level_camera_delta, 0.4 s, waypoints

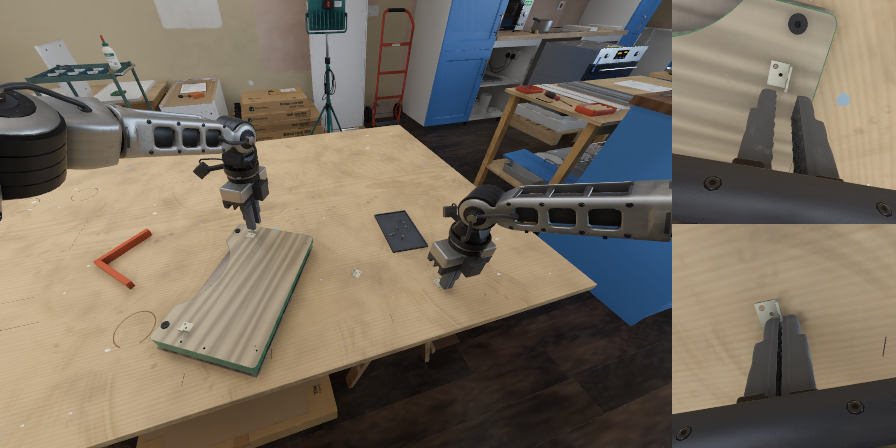R 244 475 337, 0 100 0, 96 0 29, 1. L -196 408 464, -4 100 -3, 25 4 97, 14. Base. Head 4 42. Camera 491, 0 67 74, 100 0 0

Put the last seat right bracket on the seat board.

R499418501500500500499 L500500500500500500500 B500500500 E499500
